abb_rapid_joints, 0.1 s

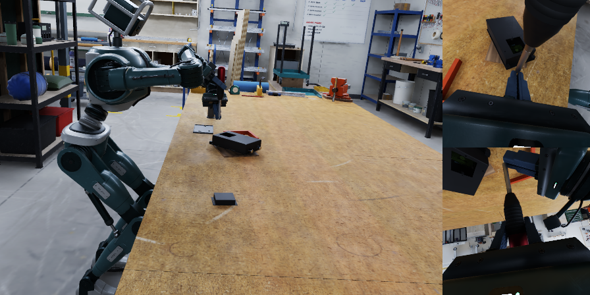R joints 97 14 -79 113 -131 96 -96, 477 37 248, 77 13 -62, -17 99 0, 33. L joints 76 50 -81 111 -82 42 -23, 466 50 107, 20 -75 -63, -97 -26 0, 2. Torso joints 272. Base. Camera 429 -1713 511, 3 95 -30, 100 -1 6
T_ROB_R: MoveAbsJ [97.2,14.0,-79.4,113.4,-130.8,96.1,-96.2], vmax, fine, tool0;
T_ROB_R: g_MoveTo 33.4;
T_ROB_L: MoveAbsJ [75.6,50.5,-81.4,111.3,-82.4,42.2,-22.6], vmax, fine, tool0;
T_ROB_L: g_MoveTo 1.7;
Set_torso [272.4];
Set_base [0.0,0.0,0.0];

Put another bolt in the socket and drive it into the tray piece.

T_ROB_R: MoveAbsJ [97.0,14.0,-79.3,113.5,-130.6,96.0,-96.0], vmax, fine, tool0;
T_ROB_R: g_MoveTo 0.0;
T_ROB_L: MoveAbsJ [75.5,50.7,-81.2,111.4,-82.2,42.0,-22.7], vmax, fine, tool0;
T_ROB_L: g_MoveTo 0.0;
